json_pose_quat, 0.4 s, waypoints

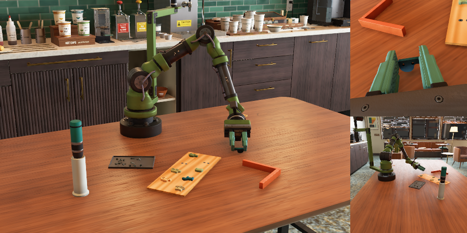R 423 -127 32, 24 -90 -35, -97 -26 0, 32. Camera 664 -1599 605, -29 91 -30, 95 31 0
{"arm": {"position": [0.423, -0.127, 0.032], "rotation": [0.346, 0.652, -0.501, 0.452], "gripper": 0.032}}

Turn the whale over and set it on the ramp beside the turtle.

{"arm": {"position": [0.421, -0.121, 0.026], "gripper": 0.030}}
